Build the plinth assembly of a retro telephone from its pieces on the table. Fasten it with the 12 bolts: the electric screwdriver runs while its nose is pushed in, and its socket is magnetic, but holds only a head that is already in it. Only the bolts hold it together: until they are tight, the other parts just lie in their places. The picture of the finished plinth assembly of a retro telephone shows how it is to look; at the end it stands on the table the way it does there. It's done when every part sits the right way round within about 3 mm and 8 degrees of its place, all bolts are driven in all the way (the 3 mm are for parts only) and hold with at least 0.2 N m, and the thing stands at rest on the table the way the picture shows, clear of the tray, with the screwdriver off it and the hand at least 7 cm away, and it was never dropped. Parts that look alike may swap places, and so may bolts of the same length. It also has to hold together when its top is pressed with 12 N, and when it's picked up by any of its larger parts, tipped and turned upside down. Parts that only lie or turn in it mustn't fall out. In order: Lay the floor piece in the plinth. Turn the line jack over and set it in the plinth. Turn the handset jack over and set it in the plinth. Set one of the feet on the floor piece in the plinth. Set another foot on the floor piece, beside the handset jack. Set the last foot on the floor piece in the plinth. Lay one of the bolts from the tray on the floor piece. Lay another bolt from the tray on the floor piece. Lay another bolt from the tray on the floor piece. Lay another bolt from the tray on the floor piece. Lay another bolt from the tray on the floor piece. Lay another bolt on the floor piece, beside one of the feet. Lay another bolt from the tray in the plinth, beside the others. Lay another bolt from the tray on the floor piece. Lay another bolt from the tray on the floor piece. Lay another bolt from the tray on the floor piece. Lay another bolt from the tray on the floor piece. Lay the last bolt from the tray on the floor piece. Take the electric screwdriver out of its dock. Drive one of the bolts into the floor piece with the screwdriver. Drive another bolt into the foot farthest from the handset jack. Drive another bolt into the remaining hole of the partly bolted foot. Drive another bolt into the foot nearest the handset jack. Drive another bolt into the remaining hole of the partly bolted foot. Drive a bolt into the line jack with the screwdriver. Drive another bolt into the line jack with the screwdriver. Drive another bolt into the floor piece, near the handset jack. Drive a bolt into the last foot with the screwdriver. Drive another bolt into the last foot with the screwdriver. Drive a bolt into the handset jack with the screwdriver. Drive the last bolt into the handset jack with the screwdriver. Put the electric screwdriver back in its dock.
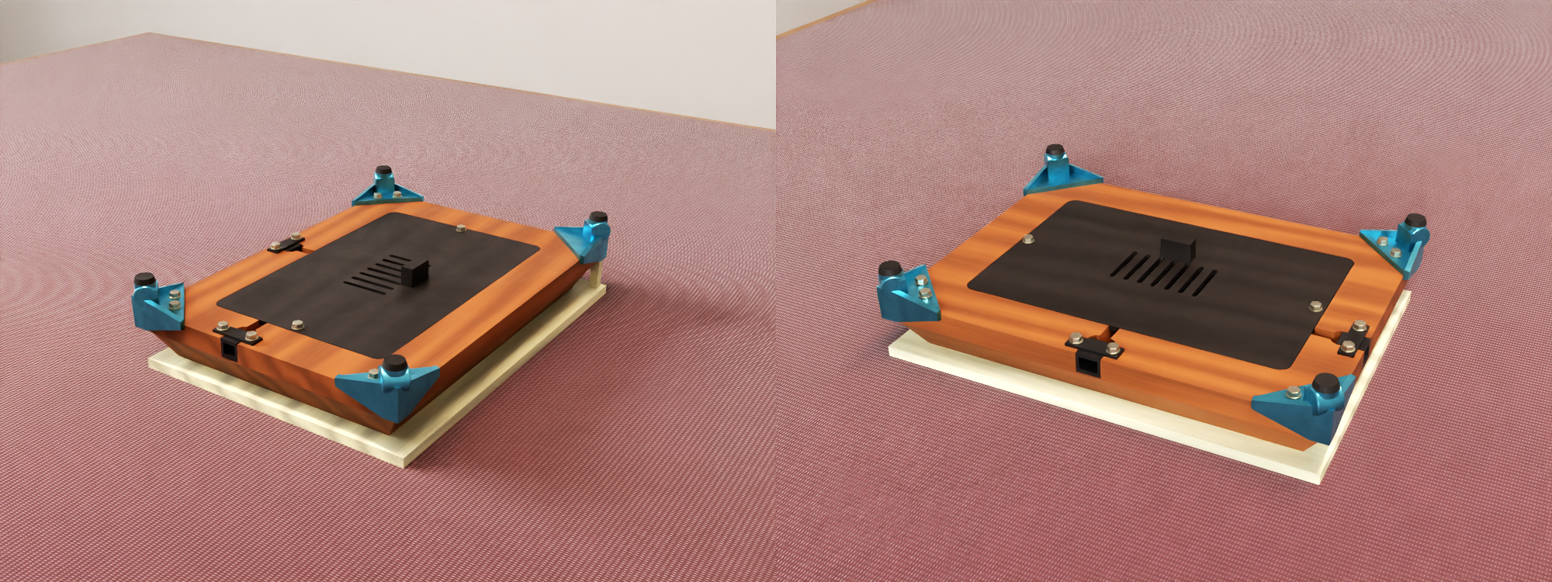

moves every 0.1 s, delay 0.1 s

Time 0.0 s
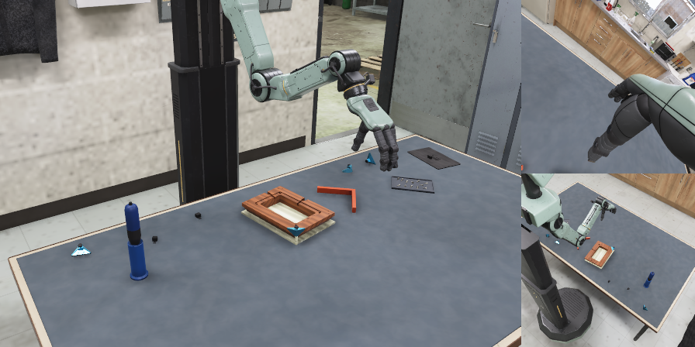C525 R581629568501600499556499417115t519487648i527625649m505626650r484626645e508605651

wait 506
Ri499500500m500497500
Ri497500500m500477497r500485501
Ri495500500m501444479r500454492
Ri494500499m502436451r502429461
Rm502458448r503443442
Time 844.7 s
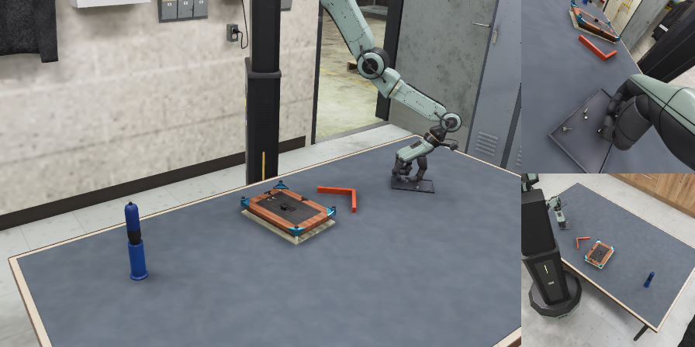C525 R636698660495600494400495500002t522541629i524571631m508552590r486548580e603598699

R500503500
R500502500
hold
Ri500501500
hold
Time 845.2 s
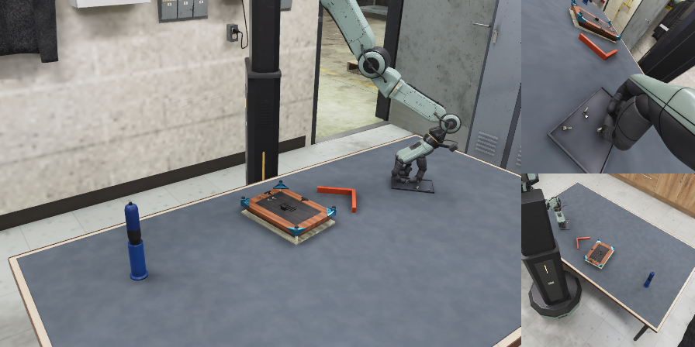C525 R636699660495600494400495500001t522541628i524572630m508552590r486548580e604597699

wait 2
Rt500501501i500499501
Rt500504501i500496501
hold
Rt500504500i500495500
Rt500503500i501495500
Rt500503500i501495500
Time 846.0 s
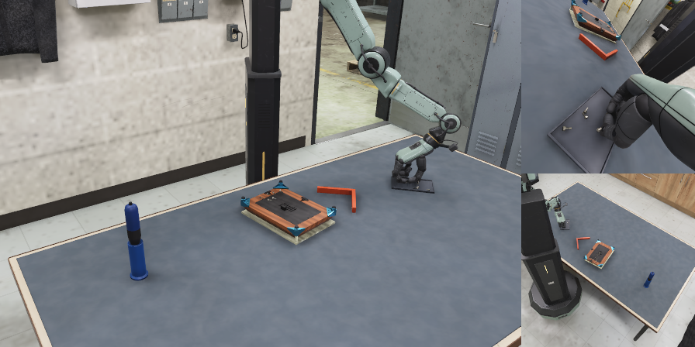C525 R636699660495600494400495500000t522546629i525568631m508552590r486548580e603597699

Rt500503500
Rt500500501i499500500
Rt500501499i500498499m500500498r500500499
Rm500500497r500500497
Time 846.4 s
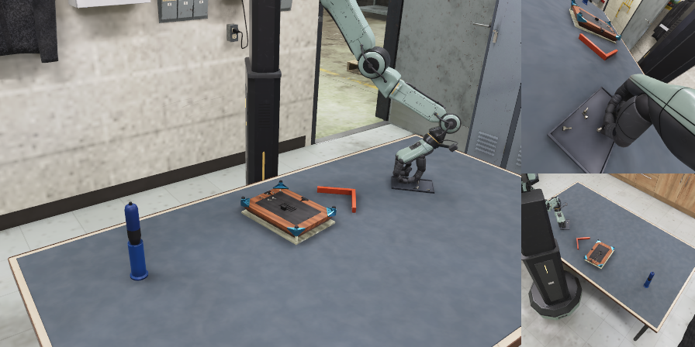C525 R636699660495600494400495500000t522548629i525564630m508552590r486548580e604597699

Rm500500496r500500496
Rm500500496r500500496
Rm500500497r500501497
R500498500m500501497r500501498
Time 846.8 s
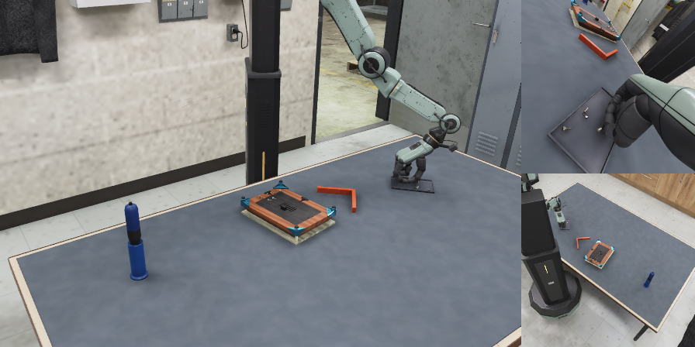C525 R636699660495600494400495500000t522548628i525563630m508552585r486548575e604597699

R500496500
R500494500r500500499
R500494500
R500496500
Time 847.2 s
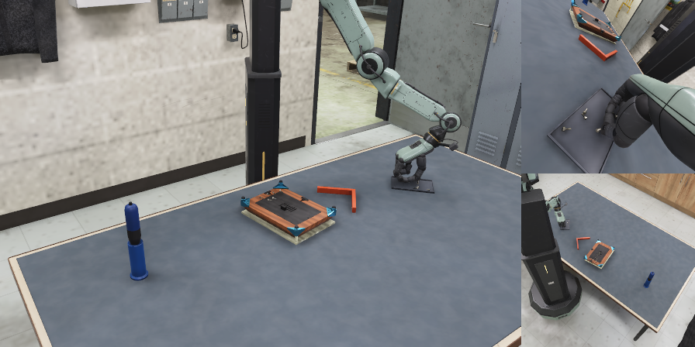C525 R636697660495600494400495500000t522548628i525563630m508553582r486549573e602598699

hold
hold
hold
hold
R498498499
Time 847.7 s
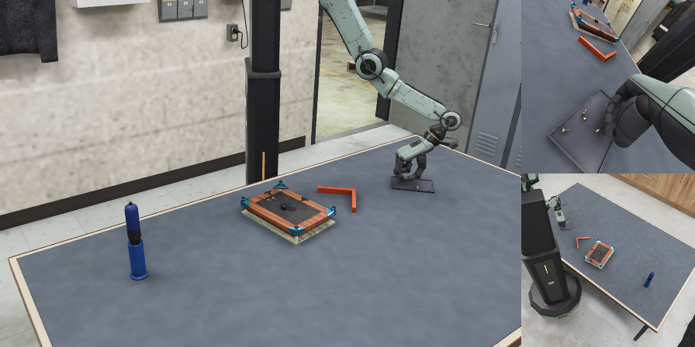C525 R636696660495600494400495500000t522548628i525563630m508553582r486549573e601599700

R492492497500499500500
R483486495500498500500i500499500
R474485492500497500500t500501500m500499501r500500501
R468486490500495500500
